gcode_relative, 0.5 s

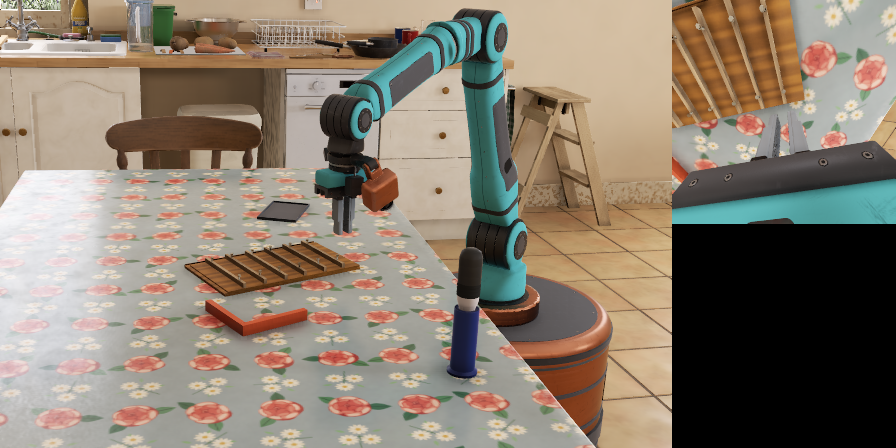R 784 158 853, -1 0 -100, -99 14 1, 12. Base. Camera 1951 1409 1395, -65 -70 -30, -74 67 3

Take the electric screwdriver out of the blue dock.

G91 G1 X1.1 Y0.9 Z-1.2
M100 (base) 63.1 76.2 -0.1
